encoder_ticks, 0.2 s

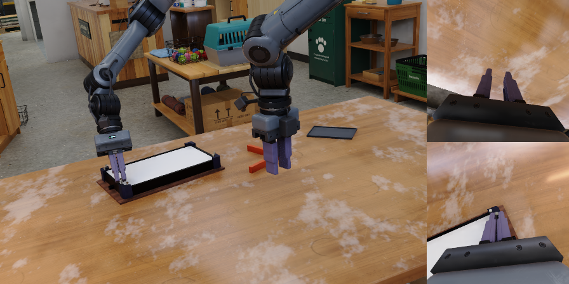R joints 40 31 -70 63 -42 1 -155, 507 -115 59, 15 57 -81, 97 -24 0, 6. L joints 73 60 -119 121 -55 -28 -119, 284 288 152, 0 1 -100, -99 -12 0, 28. Torso joints 577. Base. Camera 886 1075 583, -46 -82 -35, -85 52 -10
2500,2396,1248,2770,1571,2057,289,6,2881,2726,694,3425,1423,1724,698,28,577,0,0,2048

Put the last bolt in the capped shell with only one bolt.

2499,2394,1247,2764,1573,2058,287,5,2881,2726,694,3425,1423,1724,698,28,577,0,0,2048
